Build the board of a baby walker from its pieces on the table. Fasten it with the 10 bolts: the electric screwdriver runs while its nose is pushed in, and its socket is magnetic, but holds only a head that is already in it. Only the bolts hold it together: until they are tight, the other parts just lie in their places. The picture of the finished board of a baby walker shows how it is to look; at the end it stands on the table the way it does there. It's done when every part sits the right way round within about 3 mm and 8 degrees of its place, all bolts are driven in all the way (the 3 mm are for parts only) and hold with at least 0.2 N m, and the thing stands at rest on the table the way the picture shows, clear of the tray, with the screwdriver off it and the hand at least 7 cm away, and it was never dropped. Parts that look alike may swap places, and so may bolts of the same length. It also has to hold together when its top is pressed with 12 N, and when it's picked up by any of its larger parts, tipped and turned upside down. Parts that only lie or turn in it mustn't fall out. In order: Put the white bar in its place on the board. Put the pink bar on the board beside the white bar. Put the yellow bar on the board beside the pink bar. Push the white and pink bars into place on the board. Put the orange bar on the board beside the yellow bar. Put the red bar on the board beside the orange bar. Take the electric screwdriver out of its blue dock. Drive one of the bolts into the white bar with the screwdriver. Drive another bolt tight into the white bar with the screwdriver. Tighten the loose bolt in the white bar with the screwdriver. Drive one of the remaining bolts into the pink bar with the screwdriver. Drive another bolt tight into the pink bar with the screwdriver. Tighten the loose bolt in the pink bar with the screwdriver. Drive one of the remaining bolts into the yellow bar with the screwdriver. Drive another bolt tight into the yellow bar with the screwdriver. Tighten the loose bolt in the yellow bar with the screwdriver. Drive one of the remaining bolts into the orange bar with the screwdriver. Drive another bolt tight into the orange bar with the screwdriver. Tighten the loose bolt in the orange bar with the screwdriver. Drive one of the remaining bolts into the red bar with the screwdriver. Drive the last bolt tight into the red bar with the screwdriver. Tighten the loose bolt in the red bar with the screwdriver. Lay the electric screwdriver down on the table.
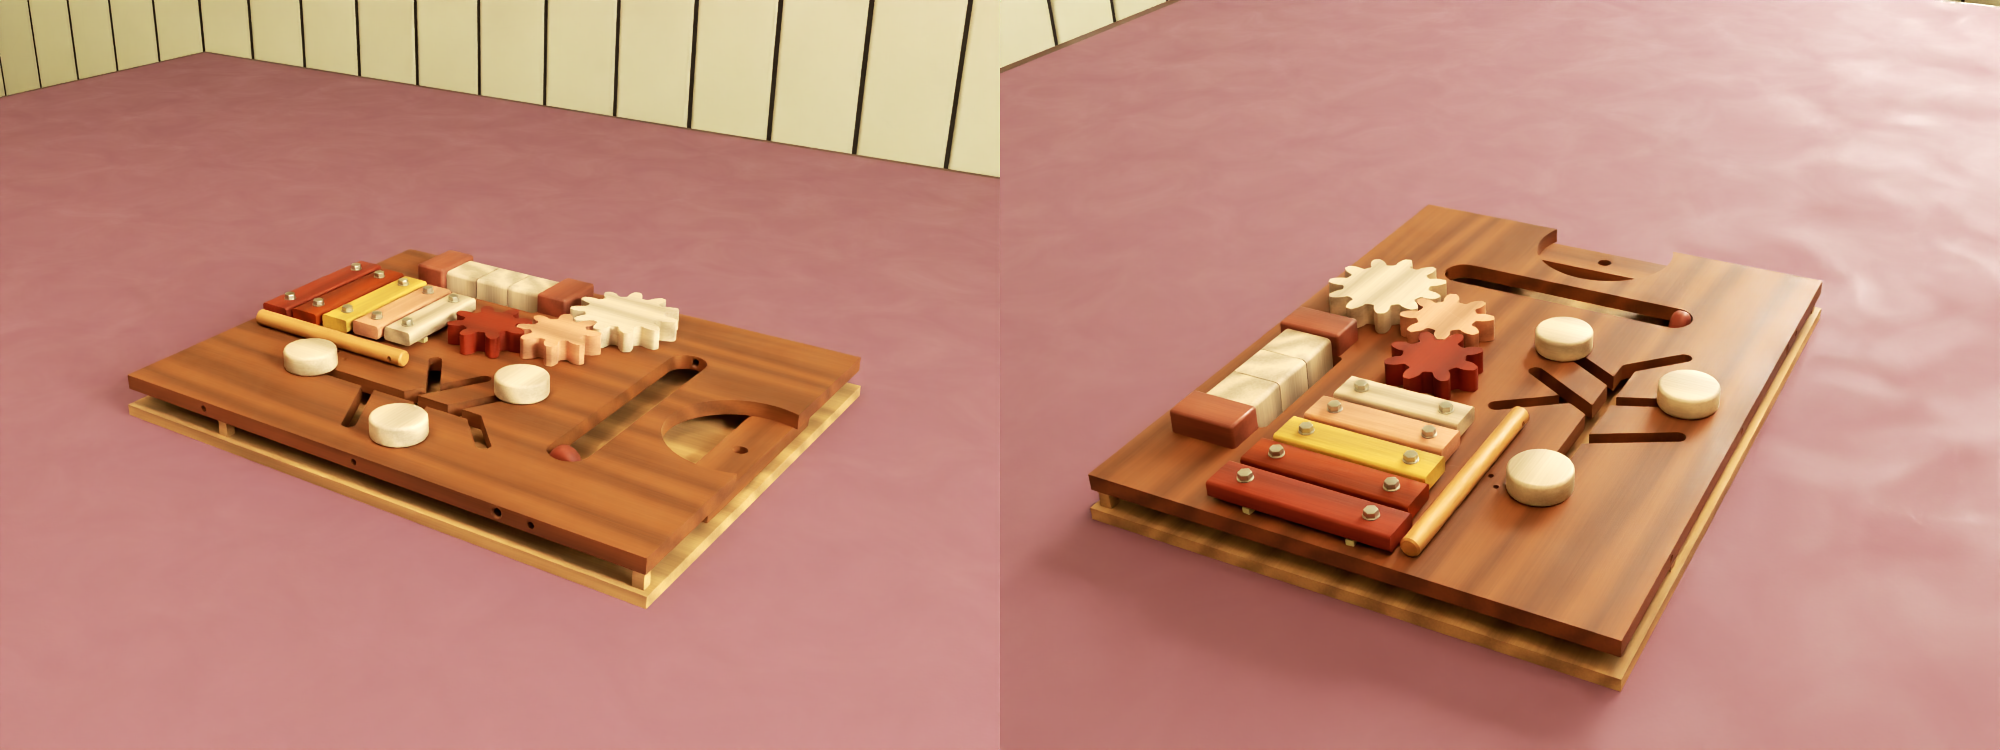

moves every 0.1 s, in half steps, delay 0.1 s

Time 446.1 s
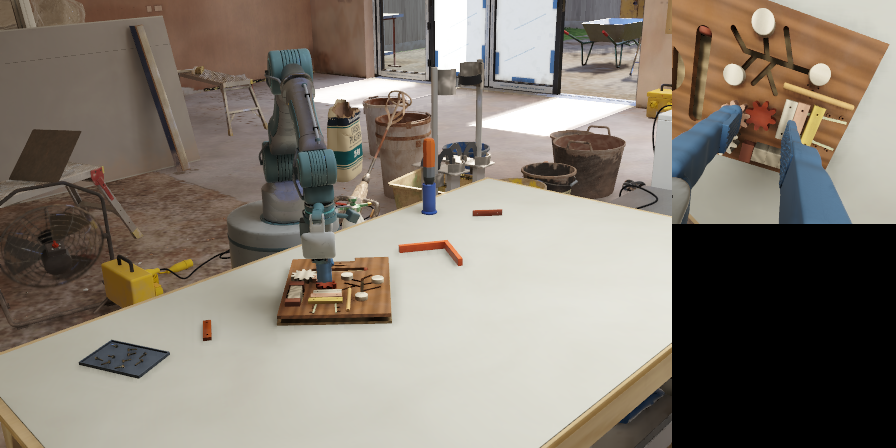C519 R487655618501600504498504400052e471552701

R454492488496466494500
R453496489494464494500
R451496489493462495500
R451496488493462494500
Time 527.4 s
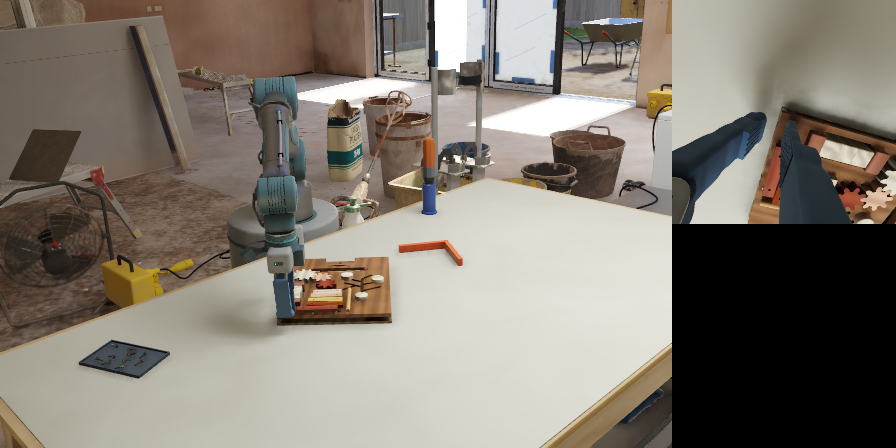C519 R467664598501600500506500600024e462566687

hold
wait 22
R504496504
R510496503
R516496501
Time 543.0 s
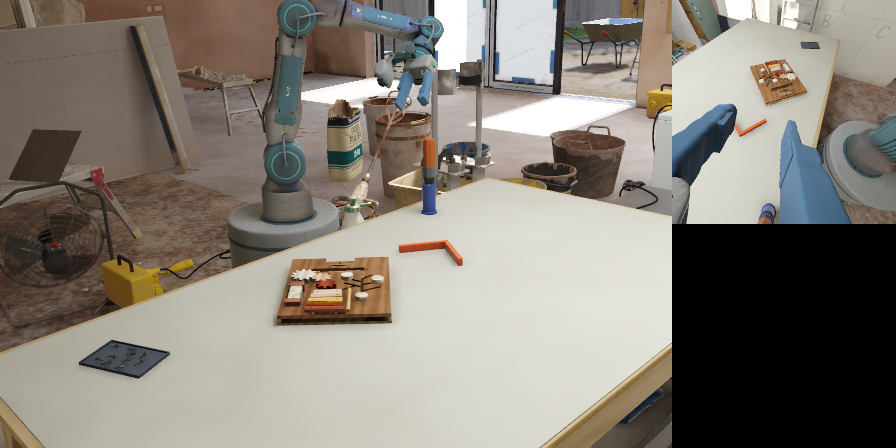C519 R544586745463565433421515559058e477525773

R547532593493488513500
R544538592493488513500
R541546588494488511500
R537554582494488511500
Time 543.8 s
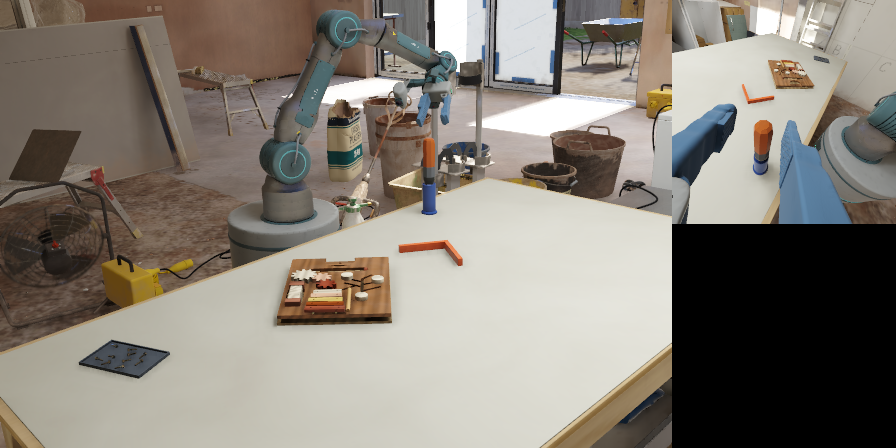C519 R561609779467550420409506541058e505538793

R516592535494488510500
R510592524494490510500
R504578514495490509500
R500558506498492505500
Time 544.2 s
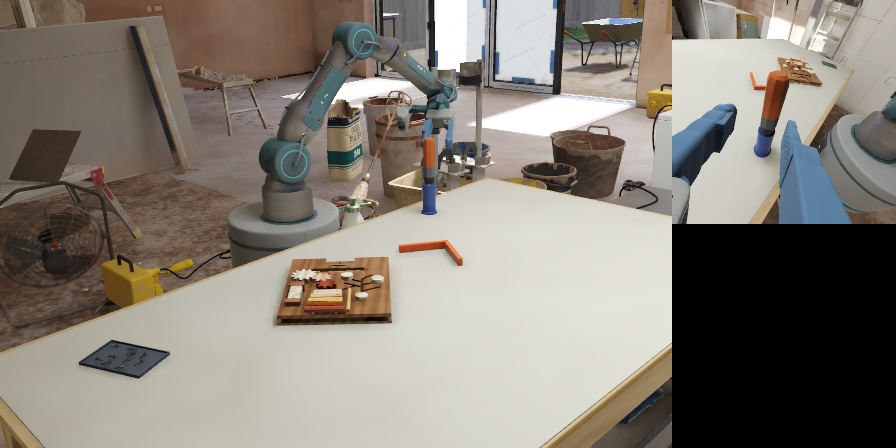C519 R564627785470544415406501534058e513545801

R496530501
hold
hold
hold
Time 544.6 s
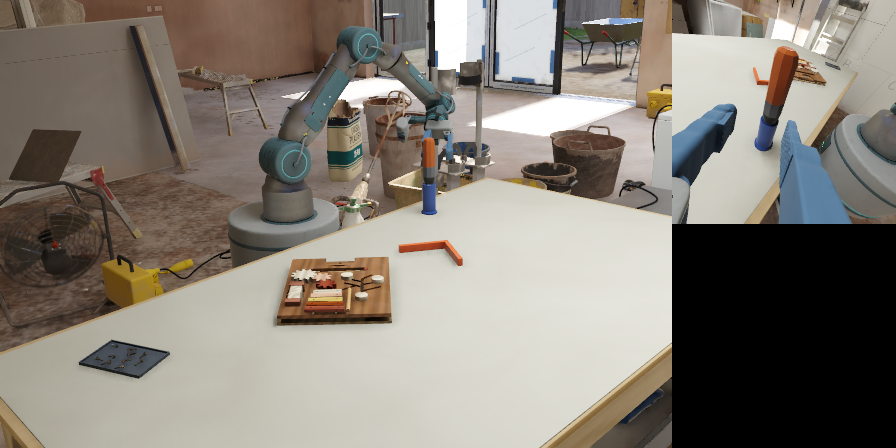C519 R564632785471542414405500532058e517549804

R498498501500500500500
hold
R497498499
hold
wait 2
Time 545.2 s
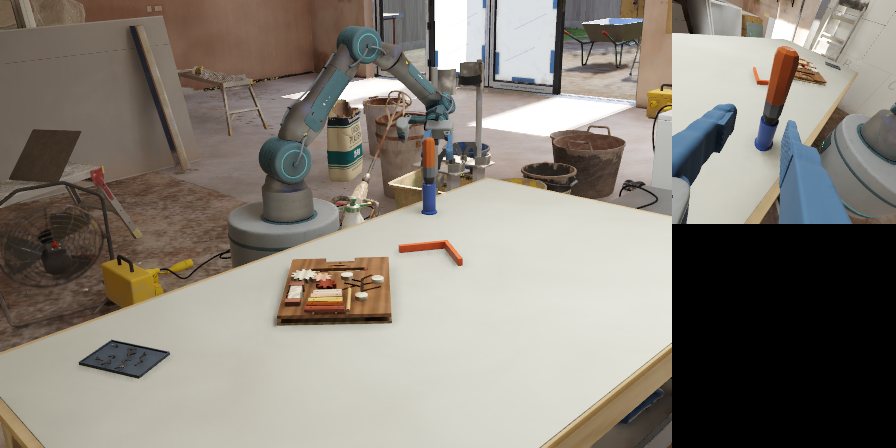C519 R564633785471543414405500532058e517548803

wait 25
R497498499500498500494
R491500486500494500500
R483506468500488500500
R479510452500482500500
R481512445500478500500
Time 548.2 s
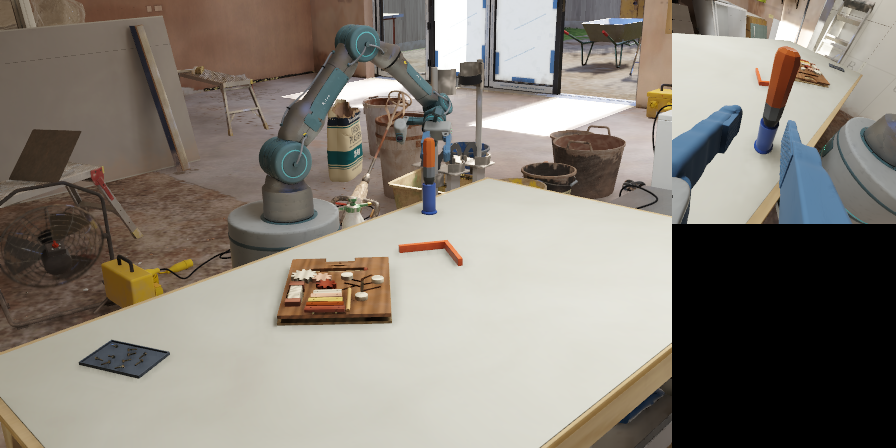C519 R562634781476542413403500526052e513545801

R485512444500480500500
R487514445502486500500
R492514449502492500500
R492510457500496500492
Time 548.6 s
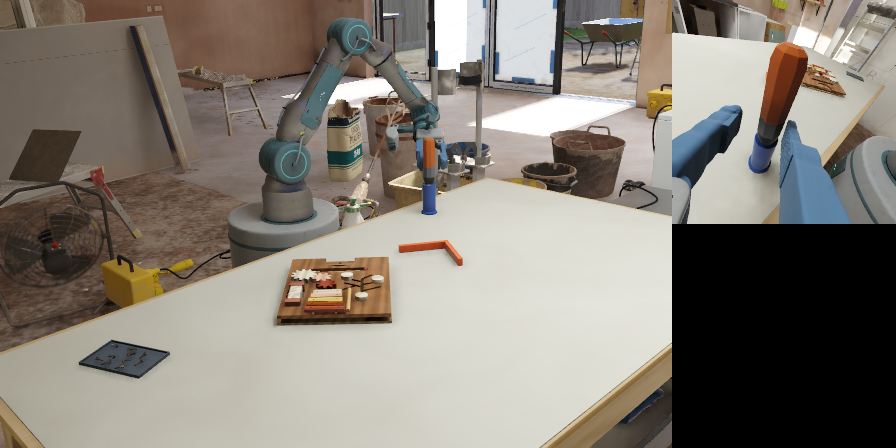C519 R560637770487543410401500514052e510541797

R497504474
R501500490
hold
hold
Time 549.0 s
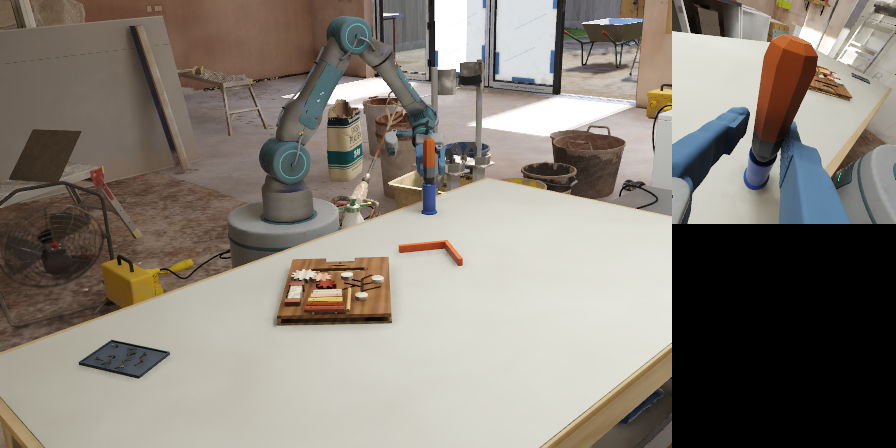C519 R559638764489542410401499512044e510541795

R500498500500500498476
hold
R502498500
hold
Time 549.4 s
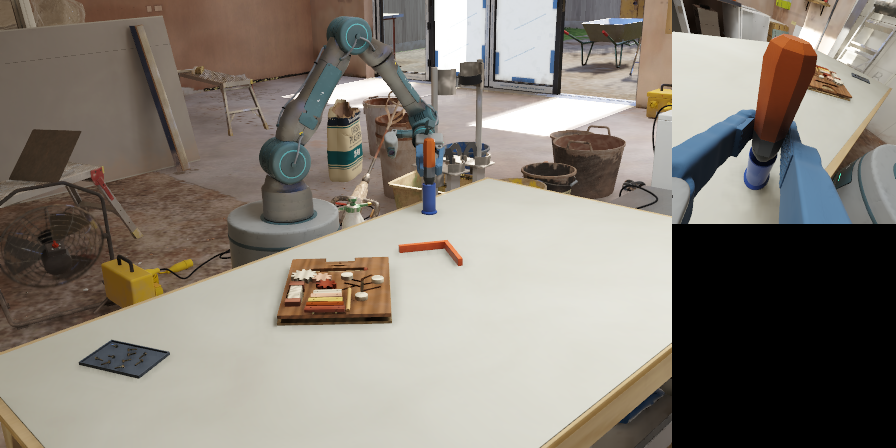C519 R559638764488543410401500512033e510541795

hold
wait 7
R502486500
R500458500
R500426502
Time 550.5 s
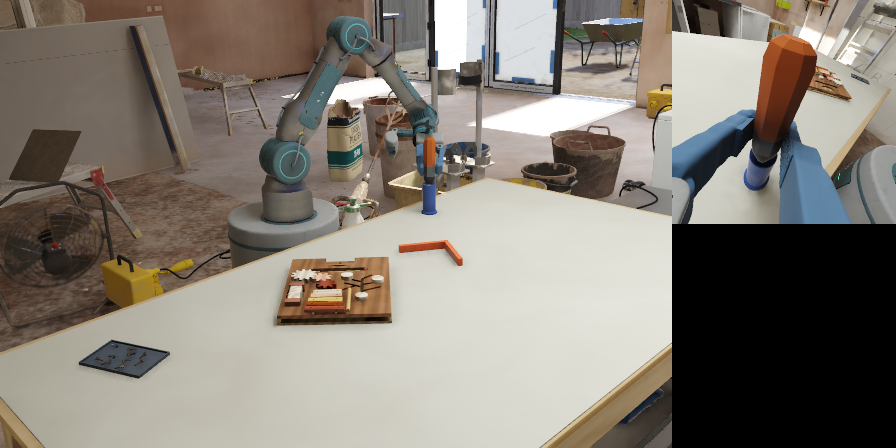C519 R560635763489543410401499512033e508539794

R496408502
R496408502
R496418500
R498440500
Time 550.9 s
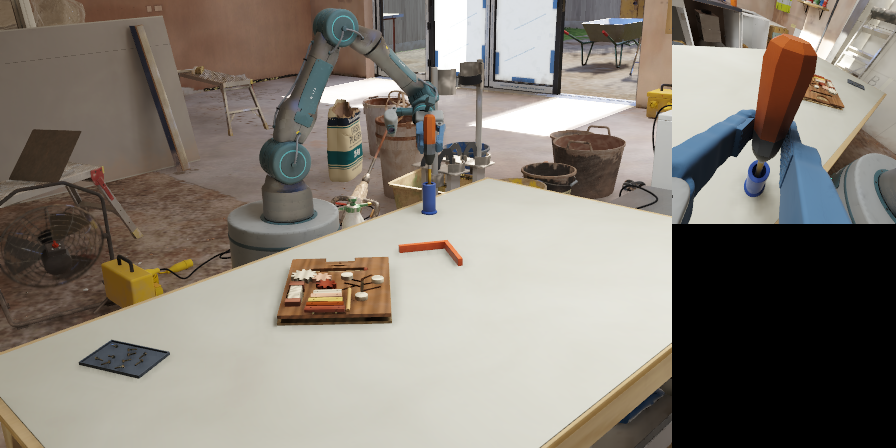C519 R560617764489543411401500512033e498533789

R498468500
hold
hold
hold
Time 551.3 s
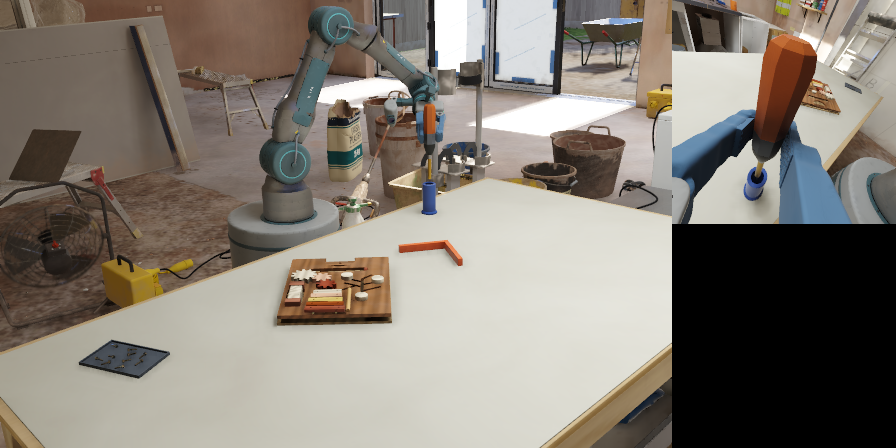C519 R560614764489543410401500512033e497532789

E498501
E481508
E452520
E420533
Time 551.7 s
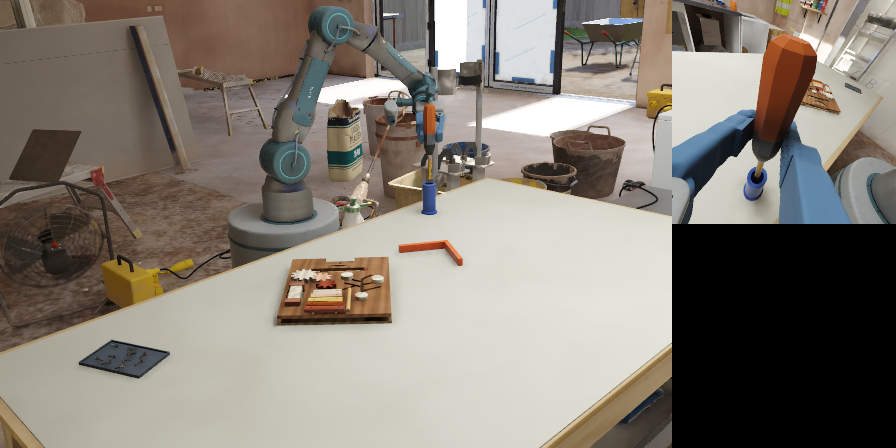C519 R560614764489543410401500512033e497532789

E399541
E398541
E419533
hold
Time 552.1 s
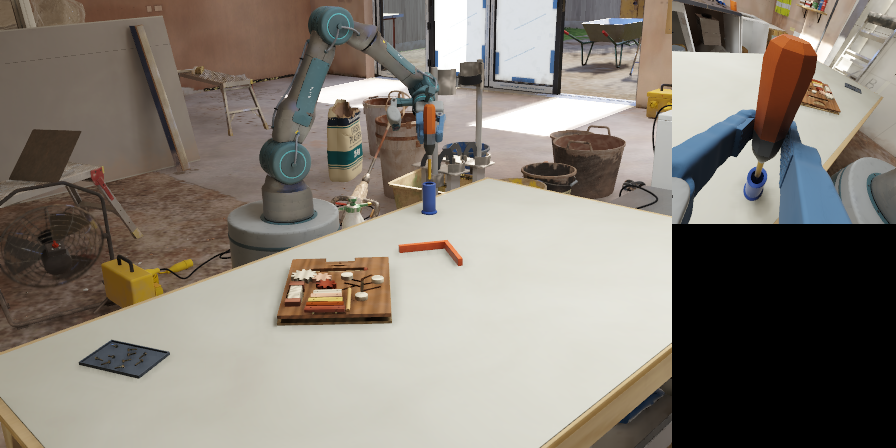C519 R560614764489543410401500512033e497532789

hold
hold
hold
hold
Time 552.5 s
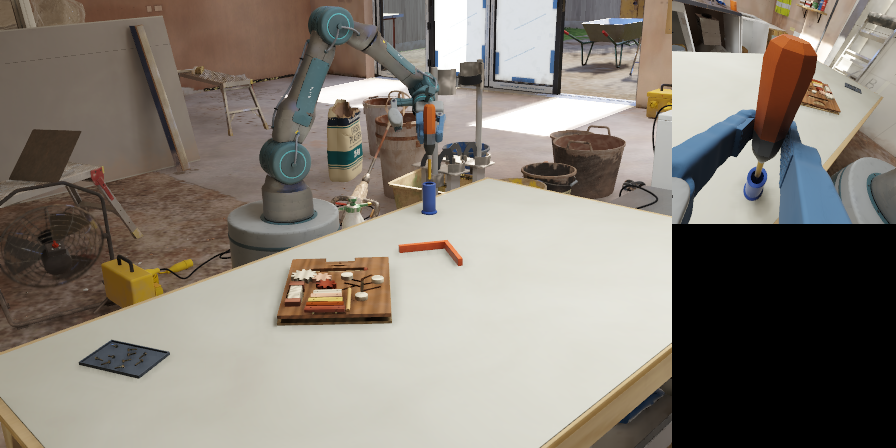C519 R560614764489543410401500512033e497532789

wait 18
R498492500
R498482500
R496478500
hold
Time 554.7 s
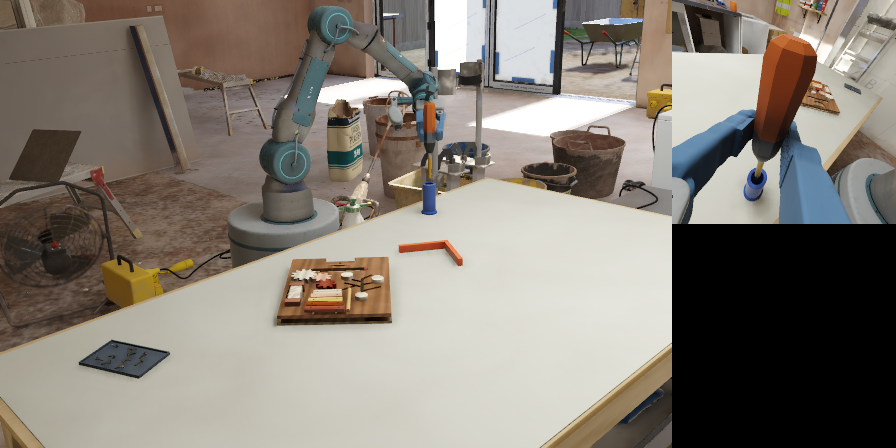C519 R560612764489543410401500512033e495532788

R498494500
hold
hold
hold
B500495500
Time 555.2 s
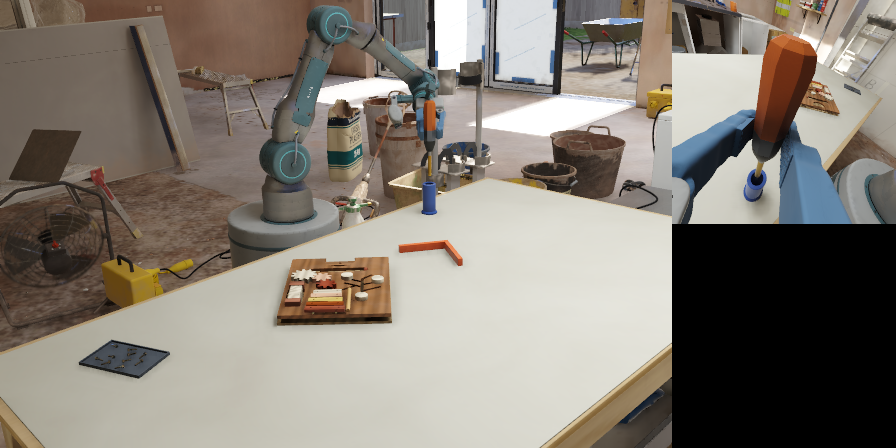C519 R560611764489543410401500512033e495532788

B500485500
R494494499 B500474500
B500465500
B500456500
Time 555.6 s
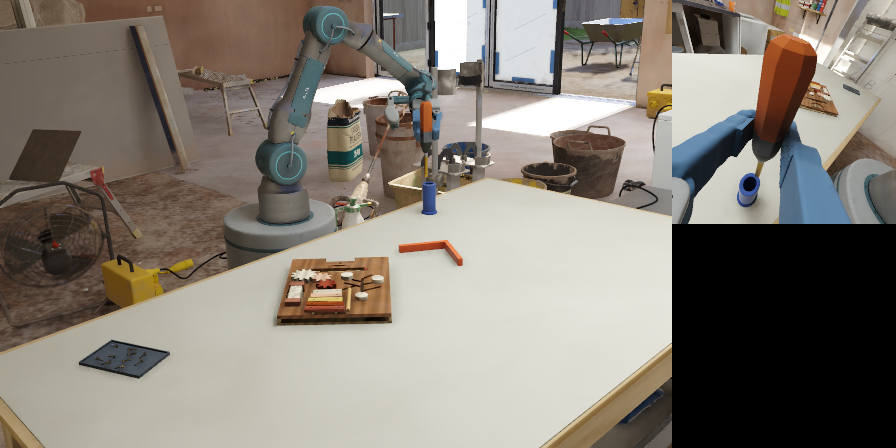C519 R554611758489543410401500512033e488532781

B501448500
B501441500
B500436500
B500433500
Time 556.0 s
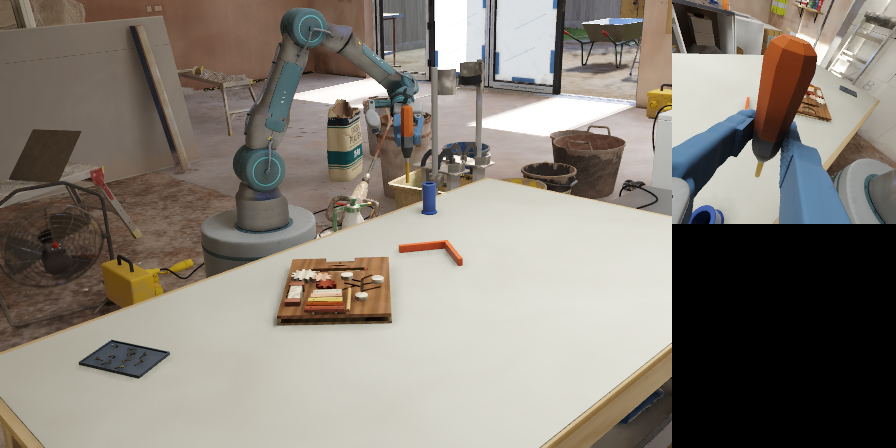C519 R537611743489543410401500512033e470532765

B501432500
B501431500
B500433500
B500436500
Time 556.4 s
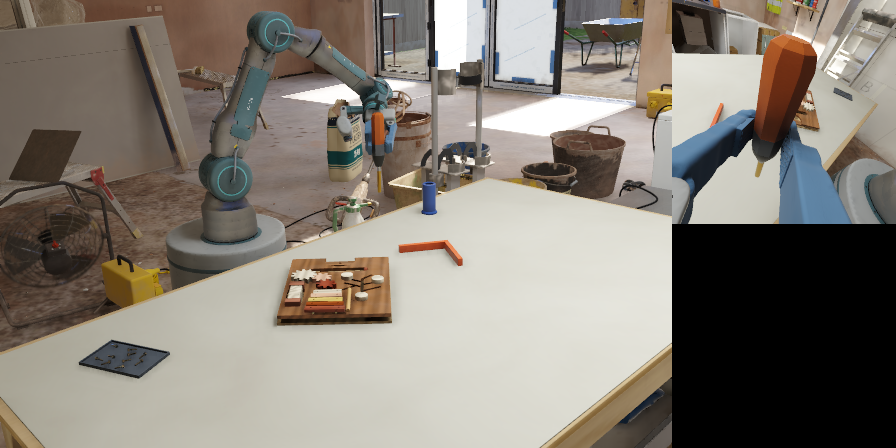C519 R518611726489543410401500512033e453532750

B500442500
B500448500
B500456500
B501465500
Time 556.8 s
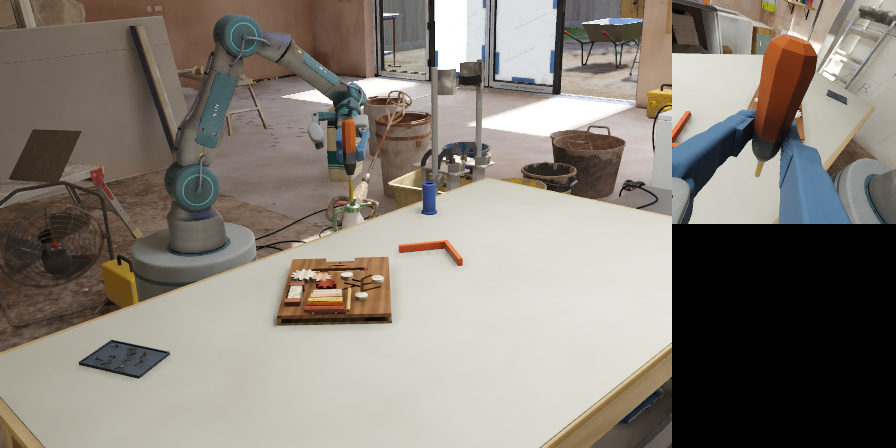C519 R497611708489543410401500512033e431532731

B501475500
B500486500
hold
hold
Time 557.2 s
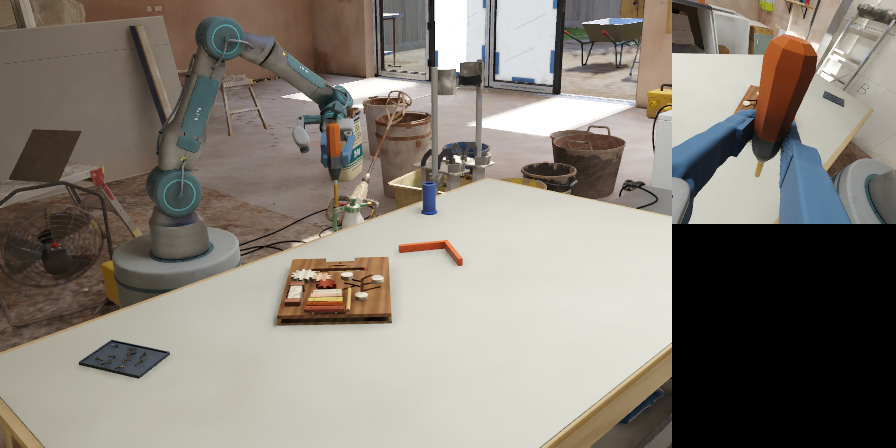C519 R490611701489543410401500512033e426532726

hold
hold
hold
hold
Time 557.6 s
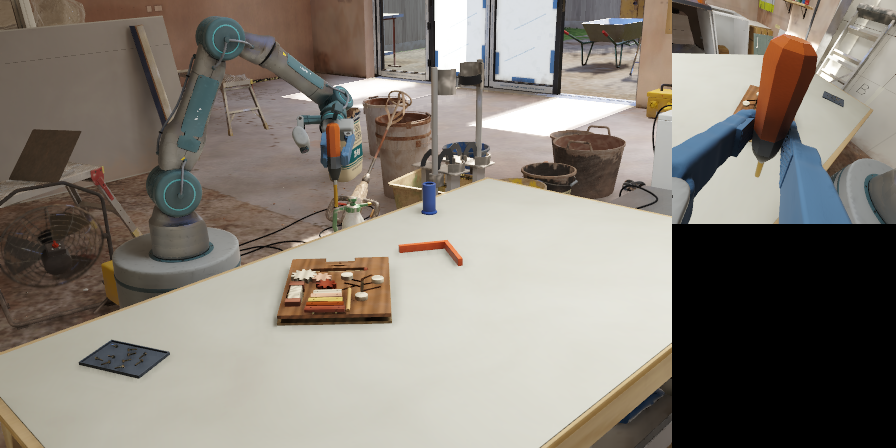C519 R490611702489543410401500512033e426532726

hold
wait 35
R491490495500502500500
R484480486500504500500
R467478466500510498500
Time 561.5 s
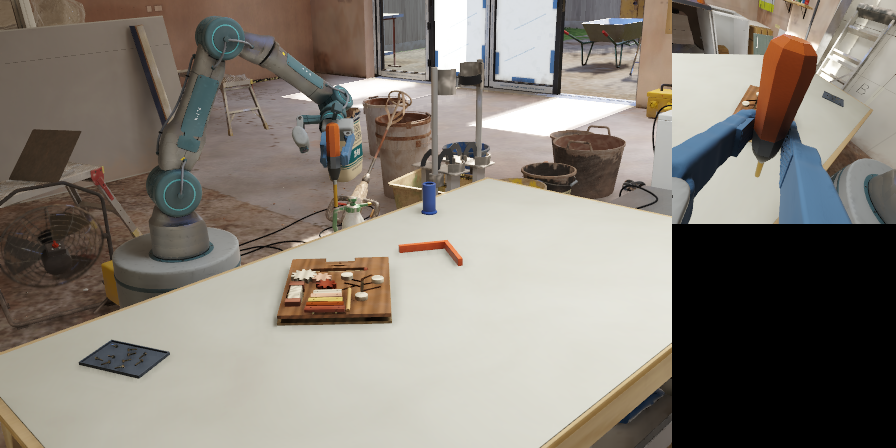C519 R490610701488543410401499513033e425531725

R450488444500514498500
R436496427500518500500
R430496422500522500500
R427494420500522498500
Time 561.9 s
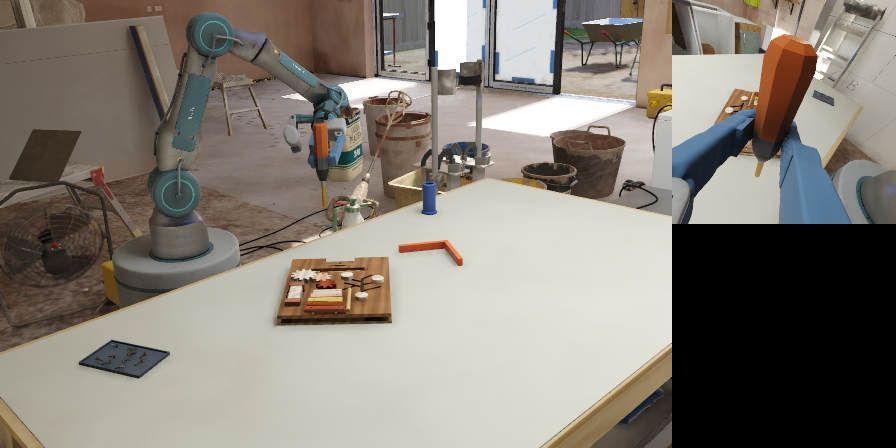C519 R479609688478543412403500524033e418528718

R426496419499522498500
R426496419500522500500
R427496418498522501500
R428496419497520499500
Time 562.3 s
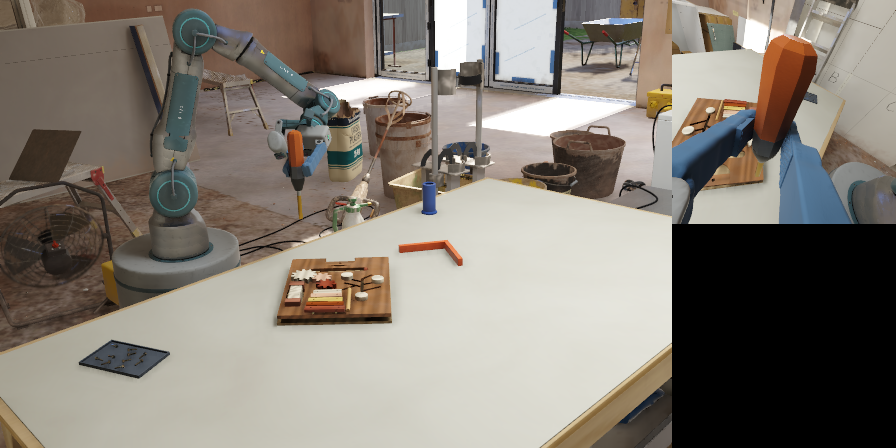C519 R464609670464544418408500540033e410525711

R427494419499520498500
R429494417500522500500
R431494417500522500500
R432496420499520498500
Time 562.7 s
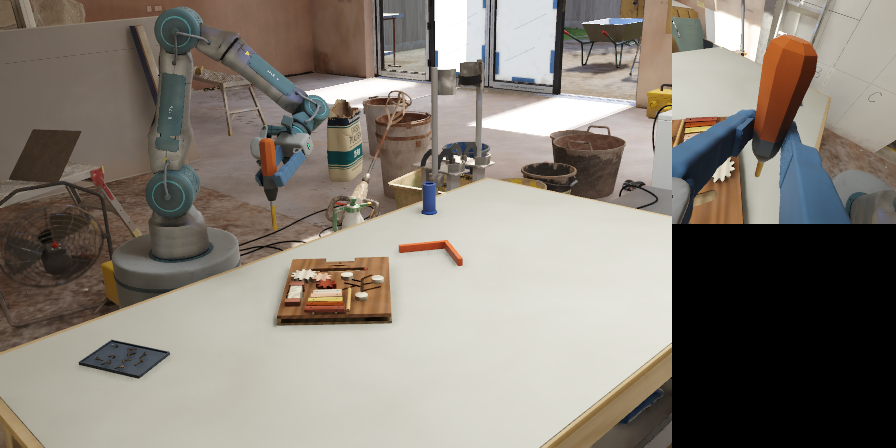C519 R449609652451544425416500554033e404524707

R429496420499520498500
R429496421498520501500
R431494420498520501500
R431494420497520500500
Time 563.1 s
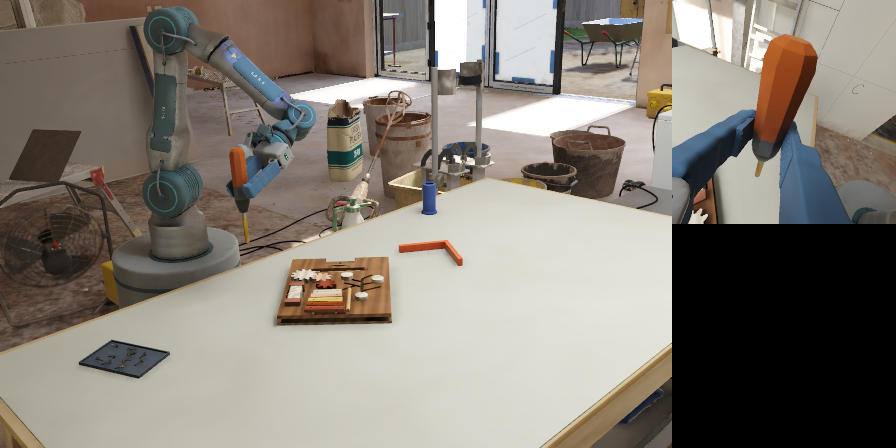C519 R434609635440544433426500567033e401524703

R431496420499520499500
R430496420499522499500
R431496418499520499500
R433498418499520502500
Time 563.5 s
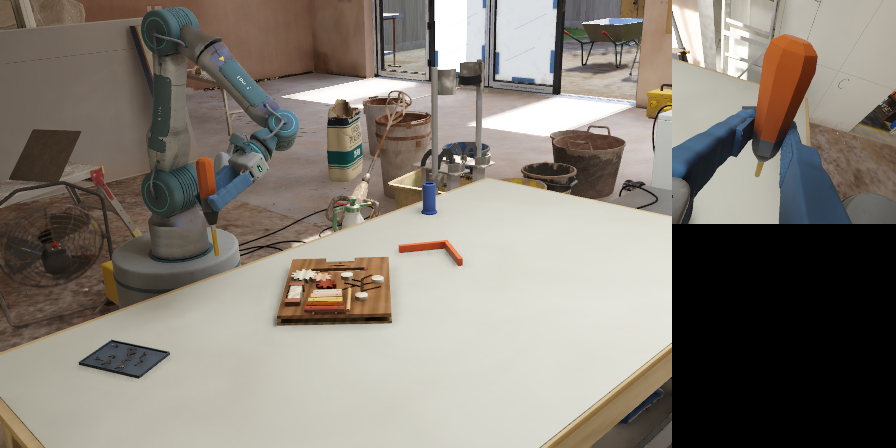C519 R419609617430545444438500578033e402525698

R432498418499520502500
R431498417497520500500
R432500418498520499500
R434504419498520499500
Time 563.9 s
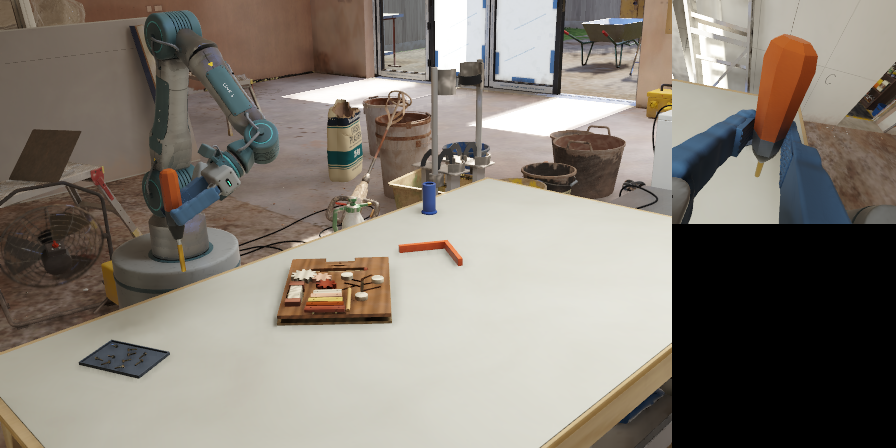C519 R404609600422545456451500587033e405527687

R437510419497520501500
R436520420499520502500
R438532423499520502500
R445546431498520499500
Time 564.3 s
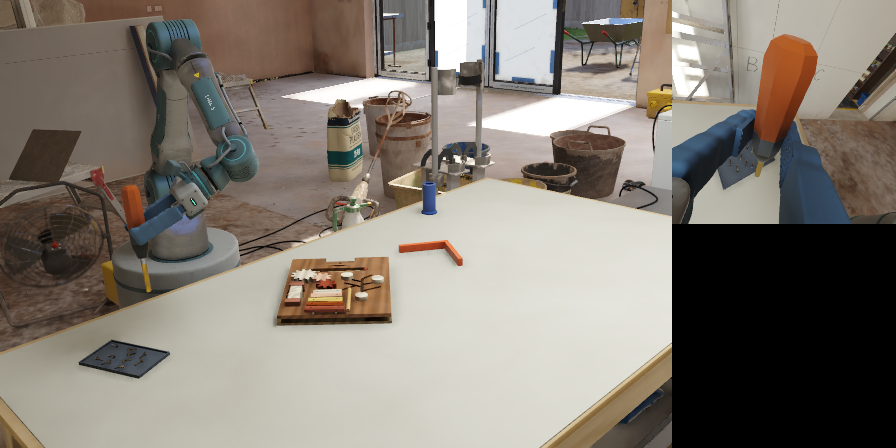C519 R390613582416545470466500594033e408533670

R456560445498518499500
R471562464498514501500
R488556482499510502500
R499536496500506500500
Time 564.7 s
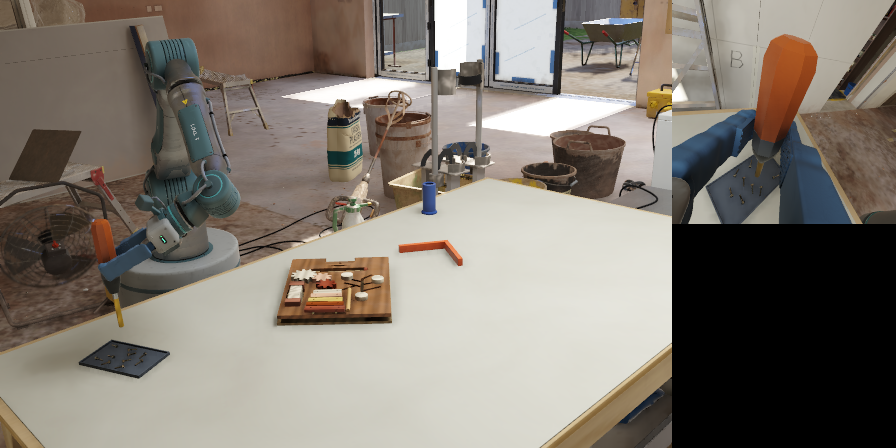C519 R382625572413545480477500597033e410540657

R500514500
hold
R502496502498500500500
R502496502
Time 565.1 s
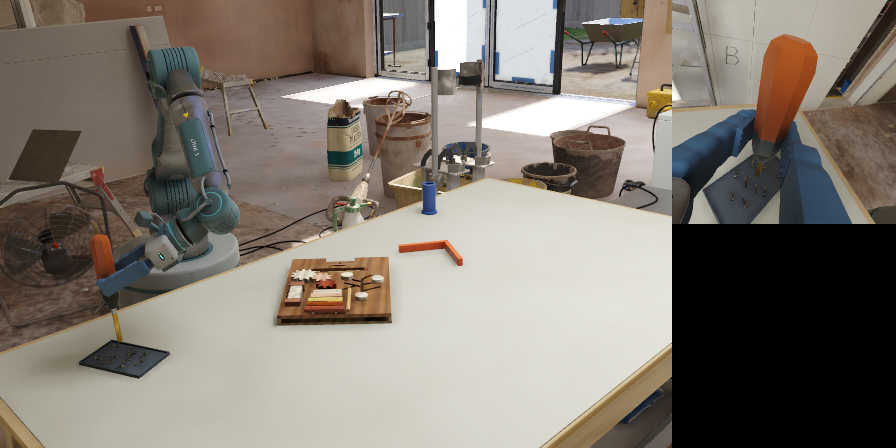C519 R381630571412545482480500598033e411542653

hold
hold
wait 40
R496486509
R490478518500498500500
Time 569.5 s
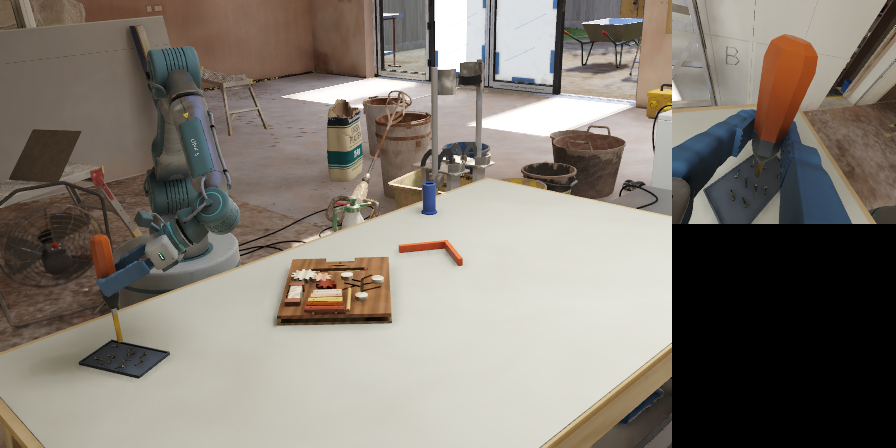C519 R381629572412545482480500598033e410542653

R477490534500494500500
R464514546500492500500
R471532539
R485536521500498500500
